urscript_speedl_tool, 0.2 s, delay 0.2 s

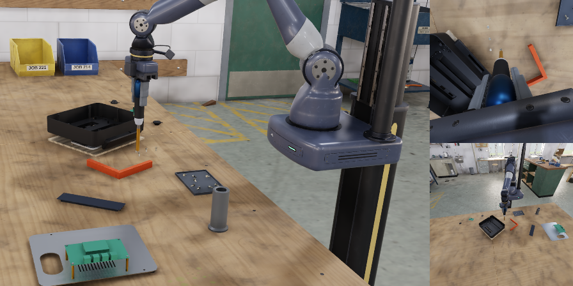R -184 487 1703, -2 100 -1, 61 0 -79, 34. Base. Camera 664, 3 33 94, 100 -8 0

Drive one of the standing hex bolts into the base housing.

speedl(in_tool([0.002, 0.001, 0.007, 0.00, 0.00, 0.00]), a=5)
rq_move(255)
set_base([0.000, 0.000, 0.00])
